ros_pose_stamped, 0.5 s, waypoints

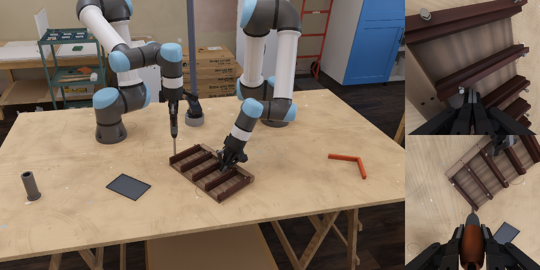R 329 -143 972, 0 0 -100, 99 -17 0, 30. L 443 40 793, 7 -39 -92, 15 -91 40, 0. Camera 1469 -268 1615, -83 18 -53, 20 98 1
right_pose: {position: {x: 0.3289, y: -0.1430, z: 0.9720}, orientation: {x: 0.765, y: 0.644, z: 0.000, w: 0.001}}
right_gripper: {position: 0.0299}
left_pose: {position: {x: 0.4426, y: 0.0401, z: 0.7933}, orientation: {x: 0.976, y: 0.083, z: 0.020, w: 0.201}}
left_gripper: {position: 0.0000}

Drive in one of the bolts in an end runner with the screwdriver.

right_pose: {position: {x: 0.3288, y: -0.1439, z: 0.9670}, orientation: {x: 0.765, y: 0.644, z: 0.001, w: 0.002}}
right_gripper: {position: 0.0201}
left_pose: {position: {x: 0.4411, y: 0.0414, z: 0.7871}, orientation: {x: 0.976, y: 0.084, z: 0.017, w: 0.200}}
